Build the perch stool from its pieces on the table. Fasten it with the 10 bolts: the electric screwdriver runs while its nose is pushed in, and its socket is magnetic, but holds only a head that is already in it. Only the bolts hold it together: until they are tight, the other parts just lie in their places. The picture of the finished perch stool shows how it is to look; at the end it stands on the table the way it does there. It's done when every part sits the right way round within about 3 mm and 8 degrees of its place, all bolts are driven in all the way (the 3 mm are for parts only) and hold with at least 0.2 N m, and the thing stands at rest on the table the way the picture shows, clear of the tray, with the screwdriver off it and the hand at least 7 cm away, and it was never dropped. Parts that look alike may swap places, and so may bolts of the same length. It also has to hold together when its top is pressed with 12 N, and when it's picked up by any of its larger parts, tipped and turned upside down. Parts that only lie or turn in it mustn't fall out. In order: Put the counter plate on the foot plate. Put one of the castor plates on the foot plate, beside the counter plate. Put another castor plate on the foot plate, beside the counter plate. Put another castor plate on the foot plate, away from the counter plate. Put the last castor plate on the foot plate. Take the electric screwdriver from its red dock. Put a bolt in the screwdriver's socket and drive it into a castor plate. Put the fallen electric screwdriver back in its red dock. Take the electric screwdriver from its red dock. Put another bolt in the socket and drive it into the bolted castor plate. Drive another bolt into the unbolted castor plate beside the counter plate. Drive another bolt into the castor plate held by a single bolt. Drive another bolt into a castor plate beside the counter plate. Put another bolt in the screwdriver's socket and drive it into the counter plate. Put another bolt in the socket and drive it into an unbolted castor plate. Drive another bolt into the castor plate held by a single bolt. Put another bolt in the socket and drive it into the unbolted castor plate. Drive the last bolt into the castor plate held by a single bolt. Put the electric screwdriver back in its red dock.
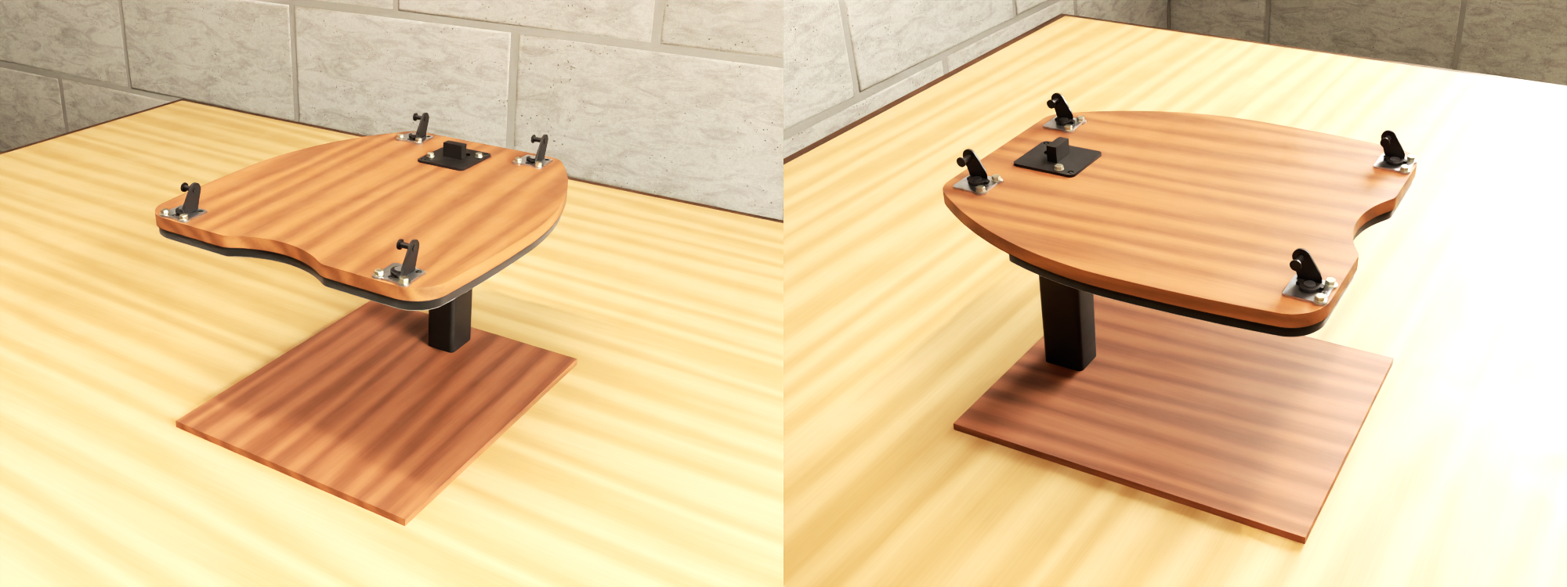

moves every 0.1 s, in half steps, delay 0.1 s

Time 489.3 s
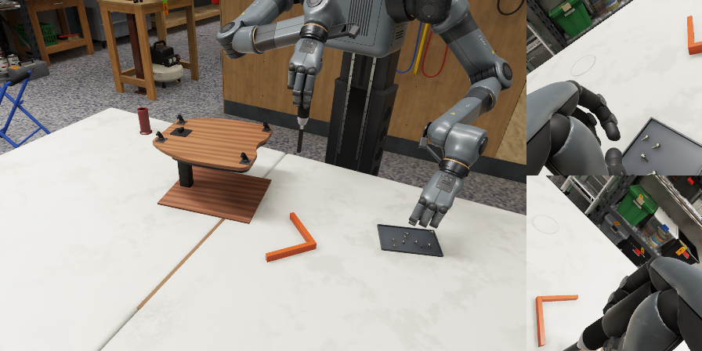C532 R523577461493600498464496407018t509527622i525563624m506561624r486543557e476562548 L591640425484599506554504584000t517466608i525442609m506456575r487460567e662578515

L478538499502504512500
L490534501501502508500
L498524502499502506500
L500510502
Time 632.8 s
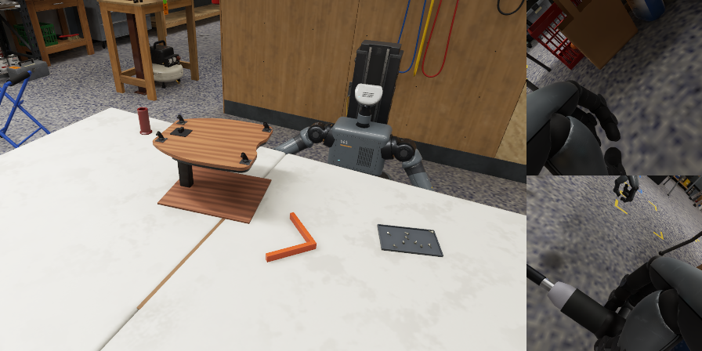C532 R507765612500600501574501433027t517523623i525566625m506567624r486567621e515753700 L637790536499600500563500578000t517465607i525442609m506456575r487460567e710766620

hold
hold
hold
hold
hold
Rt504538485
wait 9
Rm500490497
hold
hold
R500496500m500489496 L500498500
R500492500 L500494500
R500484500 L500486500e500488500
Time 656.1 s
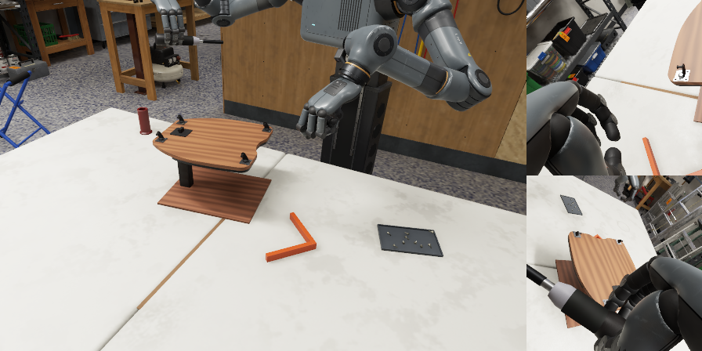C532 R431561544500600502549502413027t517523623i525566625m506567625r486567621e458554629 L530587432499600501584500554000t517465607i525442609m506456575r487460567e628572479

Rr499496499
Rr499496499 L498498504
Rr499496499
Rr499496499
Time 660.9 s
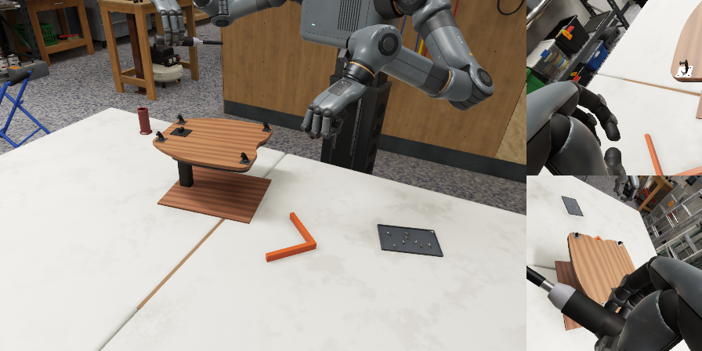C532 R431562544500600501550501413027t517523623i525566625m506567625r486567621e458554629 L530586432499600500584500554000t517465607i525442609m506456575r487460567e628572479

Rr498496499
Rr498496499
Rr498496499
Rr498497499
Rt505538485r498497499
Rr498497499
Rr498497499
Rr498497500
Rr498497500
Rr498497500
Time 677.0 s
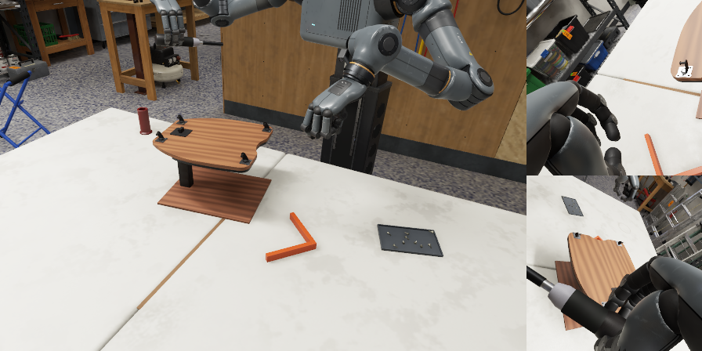C532 R431562544500600501550501413027t517523623i525567625m506567625r486567621e458554629 L530586432499600500584500554000t517465607i525442609m506456575r487460567e628572479

Ri499479492r498497500
Ri499479492r498497500
Ri499479492r498497500
R498494504500502502500i499479492r498496499
R495488507501506508500i499479492r498496499
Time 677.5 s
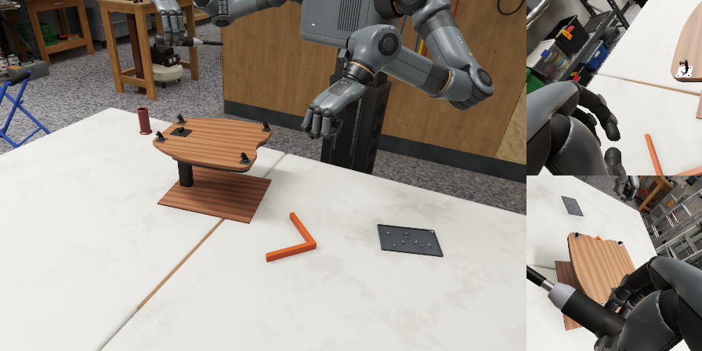C532 R431561545499600501550501413027t517523623i525567625m506567625r486567621e458554629 L530586432499600500584500554000t517465607i525442609m506456575r487460567e628572479

R491488511502510516500i499479492r498496499
R486494512503516525500i499479492r498496499
R482500518504520531500i499479492r498496499
R477502521504520531500i499479492r498497499
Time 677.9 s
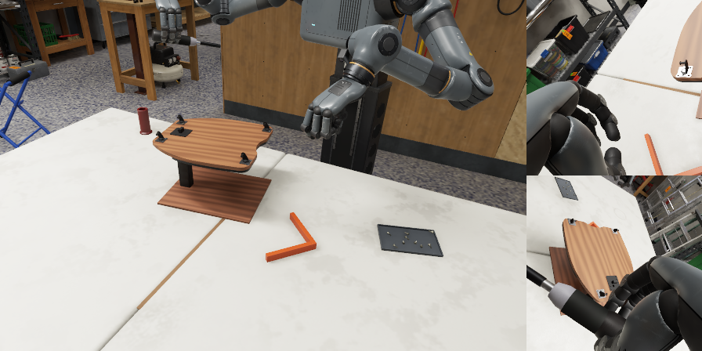C532 R427560547485599504540510409027t517523623i525567625m506567625r486567621e460553635 L530586432499600501584500554000t517465607i525442609m506456575r487460567e628572479

R473502523504518531500i499479492r498497499
R471502523504518531500r498497499
R469506524504520531500r498497499 L500500500
R465506526504520531500r498497499
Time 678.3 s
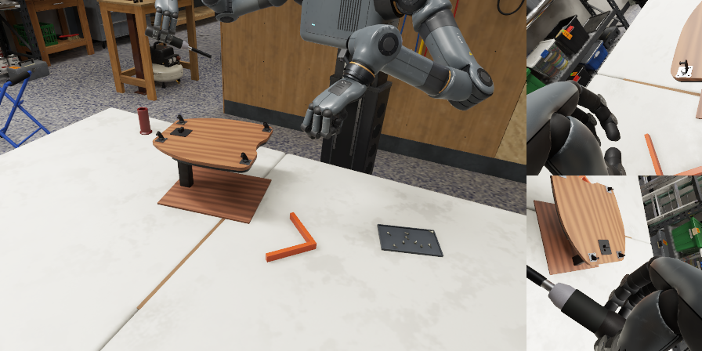C532 R420561552463592511522520405027t518524623i525567625m506567625r486567621e464552641 L530586432499600501584500554000t517465607i525442609m506456575r487460567e628572479

R465506526504520531500r498497500
R464508528504520531500t504537485i499478492r498498500
R464510528504520531500i499478492r498497500
R465508526504518533500i499478492r498496499
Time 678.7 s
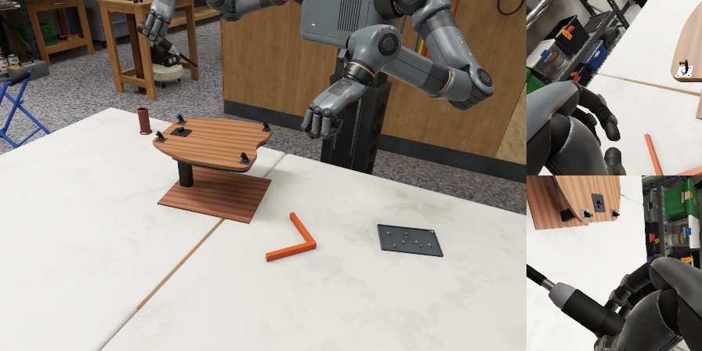C532 R410563559445581521502526403027t518524623i525567625m506567625r486567621e468552646 L530586432499600501584500554000t517465607i525442609m506456575r487460567e628572479

R465510526504518533500i499478492r498496499
R467512526504520531500i499478492r498496499
R467512526504520531500i499478492r498497499
R467510526504520531500i499478492r498497499
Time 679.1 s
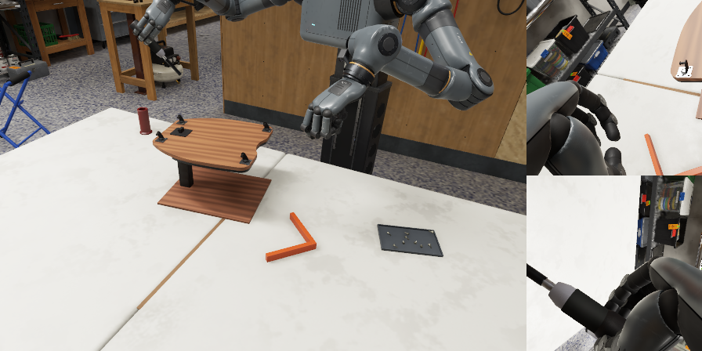C532 R401565565431565532481526405027t518524623i525567625m506567625r486566621e471554650 L530586432499600500584500554000t517465607i525442609m506456575r487460567e628572479

R469510524504520531500i499478492r498497499
R471510523504520531500i499478492r498497499
R473510521504520533500i499478492r498497499
R475508519504520533500i499478492r498497499
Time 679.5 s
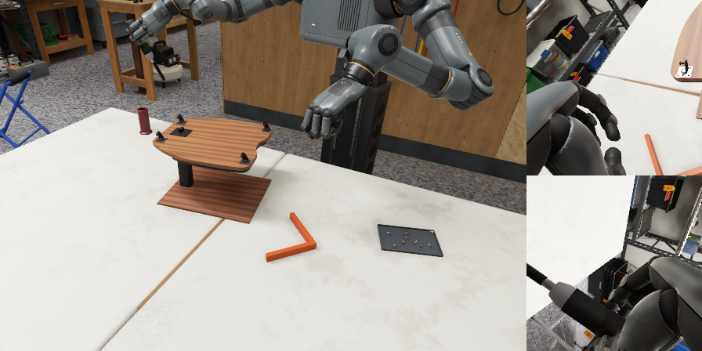C532 R394567571424546545461522411027t518524623i525567625m506567625r486566621e473556650 L530586432499600500584500554000t517465607i525442609m506456575r487460567e628572479

R476508517504518531500i499478492r498497500
R478508515504518531500i499478492r498497500
R482508512504520533500i499478492r498497499
R485504508504520531500i499478492r498496499
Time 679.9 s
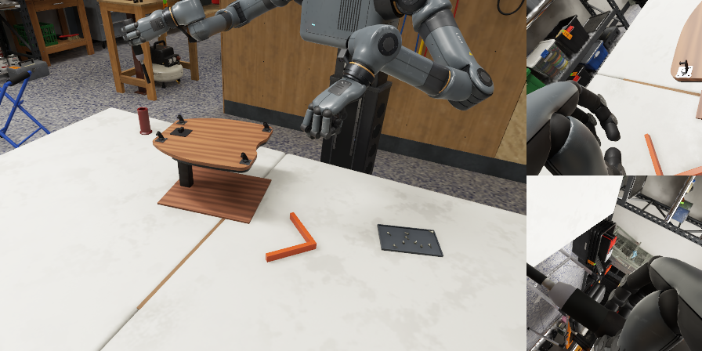C532 R388568575423526558444513418027t518524623i525567625m506567625r486567621e473561648 L530586432499600500584500554000t517465607i525442609m506456575r487460567e628572479

R487504508503516527500i499478492r498496499
R489502507503512521500i499478492r498497499
R495500505502508512500t503537485i499478492r498497499
R500500502i499478492r498497499
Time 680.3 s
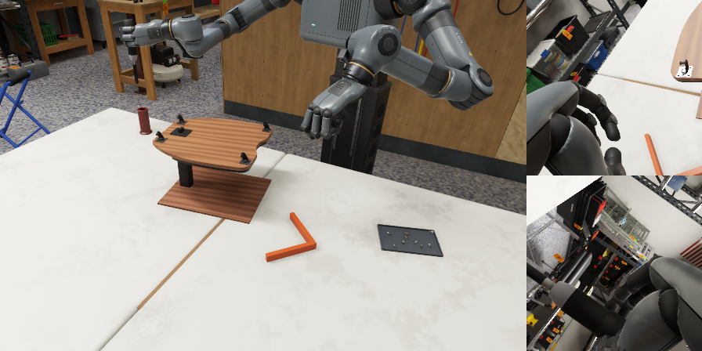C532 R385569577426511567433503426027t518524623i525567625m506567625r486566621e473564644 L530586432499600500584500554000t517465607i525442609m506456575r487460567e628572479

Ri499478492r498497499
Ri499478492r498497499
Ri499478492r498497499
Ri499478492r498497499
Ri499478492r498497499
Ri499478492r498497499
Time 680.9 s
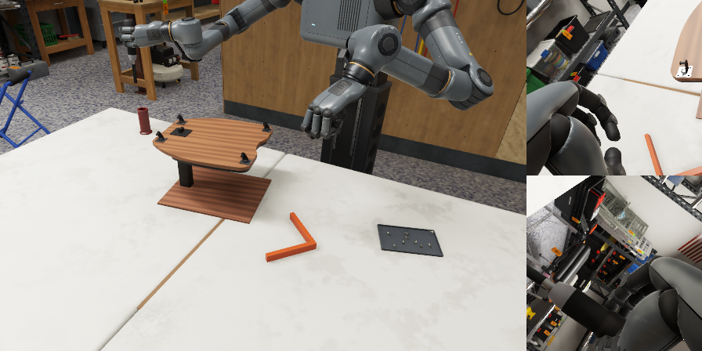C532 R385569577427510567433503426027t517524623i525567625m506567625r486567621e473564644 L530586432499600500584500554000t517465607i525442609m506456575r487460567e628572479

Ri499478492r498497500
Ri499478492r498497500
Ri499478492r498497499
Rr498496499
Rr498496499
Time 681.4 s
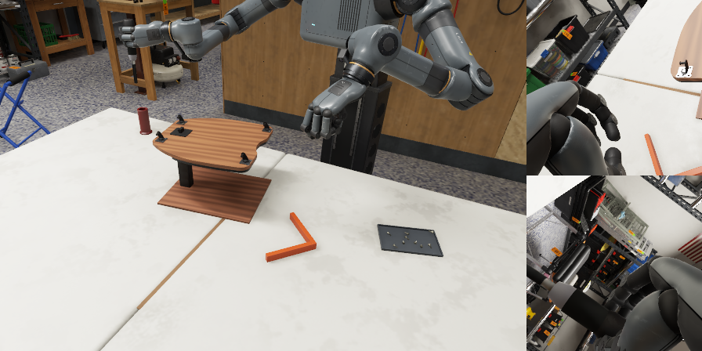C532 R385569577427510567433503426027t517524623i525567625m506567625r486567621e473564644 L530586432499600500584500554000t517465607i525442609m506456575r487460567e628572479

Ri499478492r498497499
Ri499478492r498497499
Ri499478492r498497499
Ri499478492r498497499
Ri499478492r498497499
Ri499478492r498497499
Ri499478492r498497500
Ri499478492r498497500
Ri499478492r498497499
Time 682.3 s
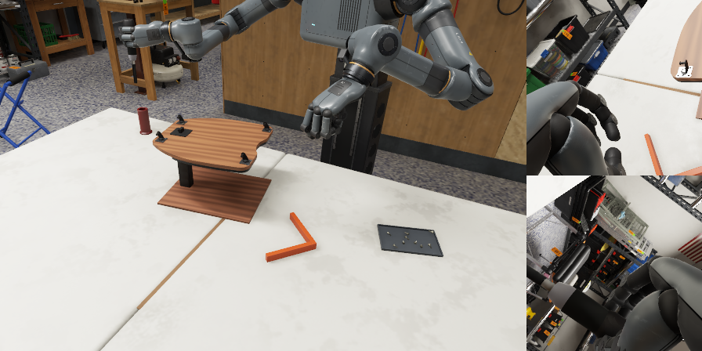C532 R385569577427510567433503426027t517524623i525567625m506567625r486567621e473564644 L530586432499600500584500554000t517465607i525442609m506456575r487460567e628572479

Ri499478492r498496499
Ri499478492r498496499
Ri499478492r498497499
Ri499478492r498497499
